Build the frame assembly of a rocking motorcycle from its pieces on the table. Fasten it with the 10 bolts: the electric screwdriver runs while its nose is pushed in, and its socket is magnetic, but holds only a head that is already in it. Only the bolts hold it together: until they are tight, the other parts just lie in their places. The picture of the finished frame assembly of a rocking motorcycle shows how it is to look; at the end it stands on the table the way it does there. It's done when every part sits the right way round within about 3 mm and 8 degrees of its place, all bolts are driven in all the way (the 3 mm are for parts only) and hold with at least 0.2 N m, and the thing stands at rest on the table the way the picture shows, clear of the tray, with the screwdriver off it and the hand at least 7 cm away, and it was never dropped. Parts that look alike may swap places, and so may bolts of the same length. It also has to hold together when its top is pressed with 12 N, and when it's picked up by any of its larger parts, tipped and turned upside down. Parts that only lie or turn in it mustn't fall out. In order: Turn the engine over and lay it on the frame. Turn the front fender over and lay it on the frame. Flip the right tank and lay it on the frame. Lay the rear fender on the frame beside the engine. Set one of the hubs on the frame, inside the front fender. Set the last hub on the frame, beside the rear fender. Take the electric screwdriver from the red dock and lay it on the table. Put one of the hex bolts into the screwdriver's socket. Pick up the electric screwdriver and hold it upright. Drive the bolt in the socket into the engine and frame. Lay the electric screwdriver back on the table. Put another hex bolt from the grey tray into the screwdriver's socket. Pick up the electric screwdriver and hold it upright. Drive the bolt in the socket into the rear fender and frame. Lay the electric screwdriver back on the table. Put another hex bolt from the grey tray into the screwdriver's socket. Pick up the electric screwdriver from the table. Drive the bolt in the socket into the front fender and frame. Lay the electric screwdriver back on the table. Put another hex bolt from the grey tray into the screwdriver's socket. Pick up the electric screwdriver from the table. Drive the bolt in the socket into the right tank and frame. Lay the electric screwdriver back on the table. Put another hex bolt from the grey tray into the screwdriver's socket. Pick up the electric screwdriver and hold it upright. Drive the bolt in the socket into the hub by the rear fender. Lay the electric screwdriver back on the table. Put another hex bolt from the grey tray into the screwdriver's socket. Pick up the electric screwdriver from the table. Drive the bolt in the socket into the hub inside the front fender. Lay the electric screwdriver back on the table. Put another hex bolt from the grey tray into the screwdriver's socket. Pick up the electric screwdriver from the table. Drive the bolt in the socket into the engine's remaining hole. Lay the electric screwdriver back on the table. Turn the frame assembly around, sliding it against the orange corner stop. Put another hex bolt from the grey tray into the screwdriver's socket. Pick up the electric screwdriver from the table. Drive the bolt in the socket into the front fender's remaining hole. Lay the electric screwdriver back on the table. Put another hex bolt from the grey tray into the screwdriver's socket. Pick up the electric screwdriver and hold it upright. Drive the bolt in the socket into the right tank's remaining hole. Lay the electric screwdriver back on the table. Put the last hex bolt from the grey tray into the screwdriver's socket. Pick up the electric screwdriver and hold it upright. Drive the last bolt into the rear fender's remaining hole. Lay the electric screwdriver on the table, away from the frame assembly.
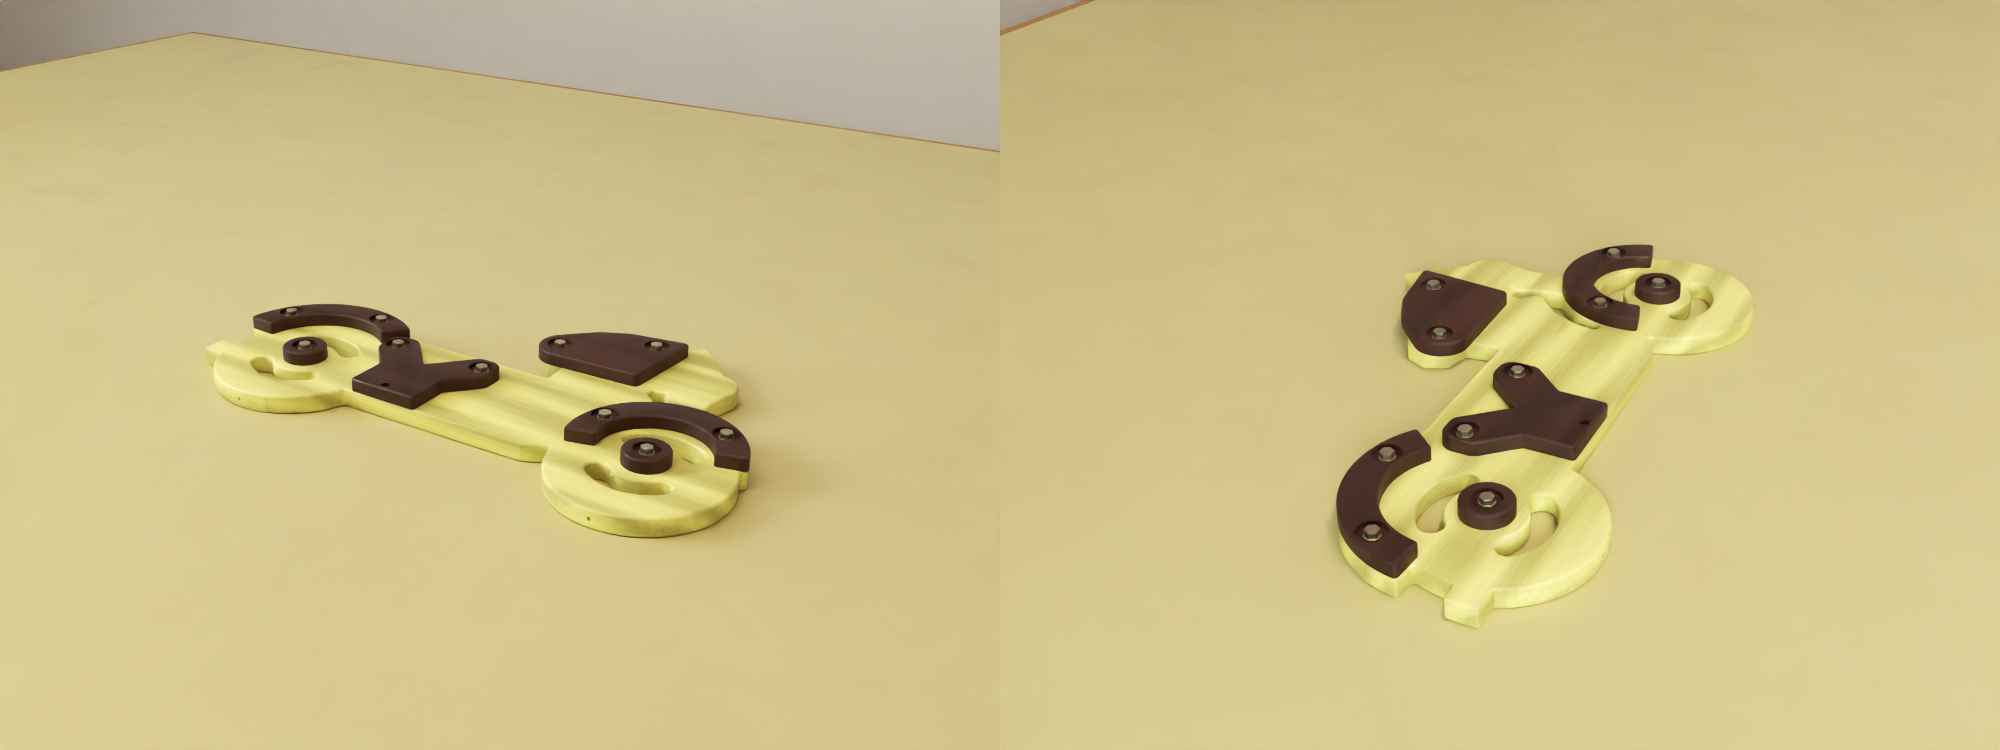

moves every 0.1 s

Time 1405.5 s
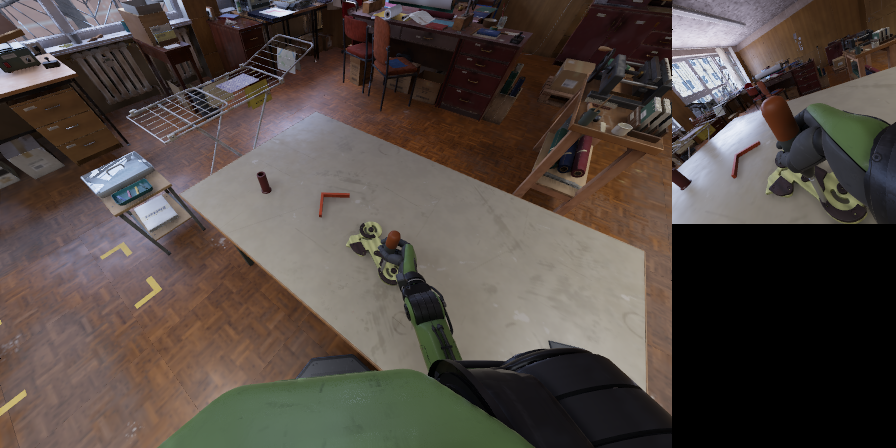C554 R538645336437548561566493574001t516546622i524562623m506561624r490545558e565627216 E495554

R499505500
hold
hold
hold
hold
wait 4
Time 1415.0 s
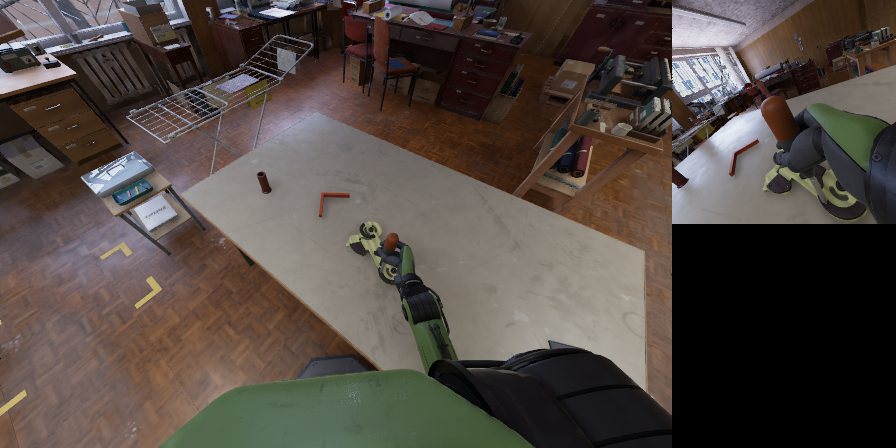C554 R538648336437549561566493574001t516545622i523562623m506560623r490545557e563628217 E495554

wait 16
R500499500
R499497500
hold
hold
hold
hold
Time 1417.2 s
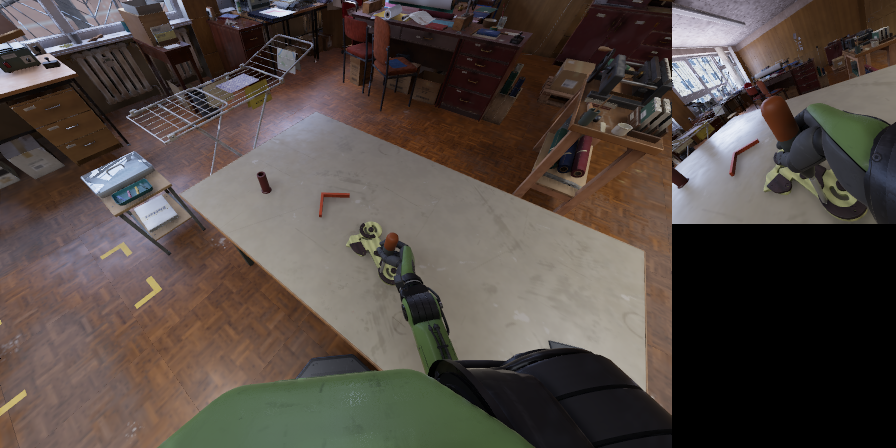C554 R537648336437548561567493574001t515545622i523562623m506560623r490545558e563628217 E495554

R499499500
R499501500
hold
R500501499
hold
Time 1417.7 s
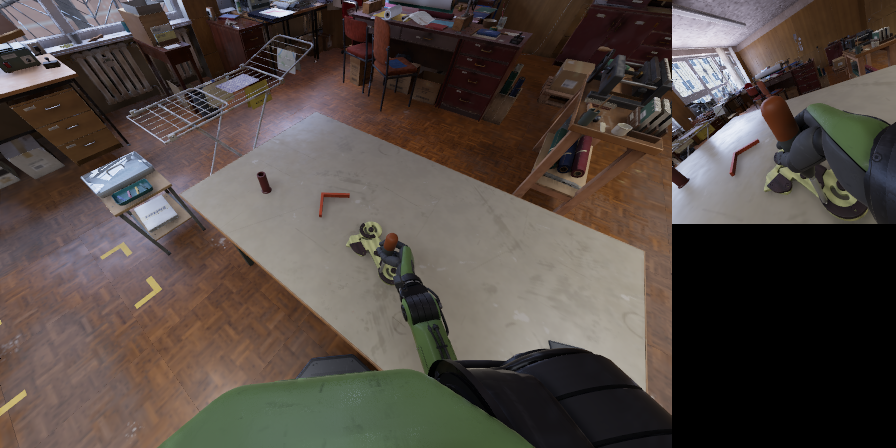C554 R537648336437548561566493574001t515545622i523562623m506560623r490545558e563628217 E495554

hold
R500501500
Rt497519491
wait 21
R500500500
R500498500
R500497500t496520490
hold
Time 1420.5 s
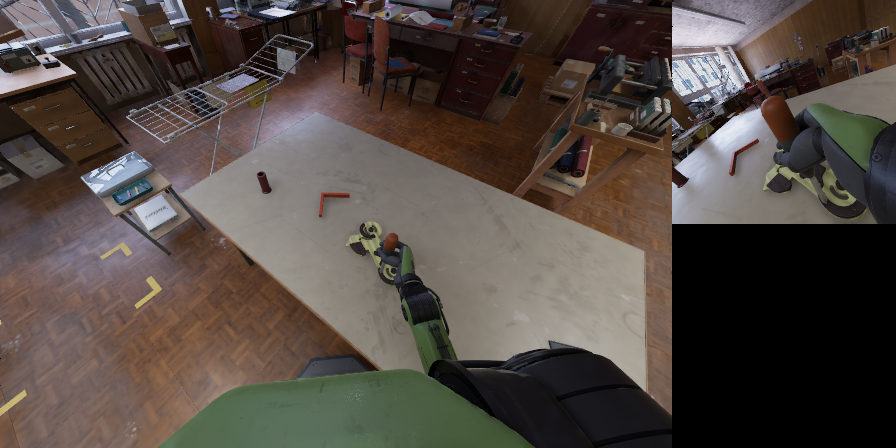C554 R537648336437549561567493574001t515545622i523562623m506560623r490545558e563628216 E495554

Rt496519491
R500498501
R500499501
R500500501
R500501500
R500501500
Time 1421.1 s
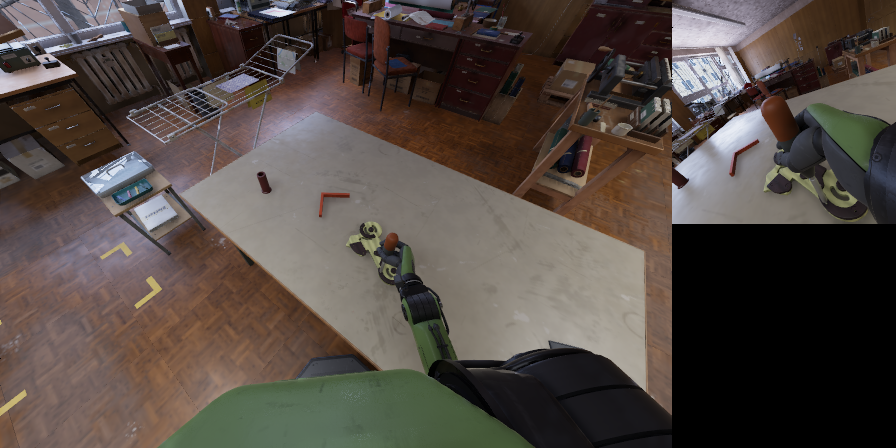C554 R537648336437548561567493574001t515545622i523562623m506560623r490545558e563628217 E495554

hold
R500500500
hold
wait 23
Rt497520490
R500501500
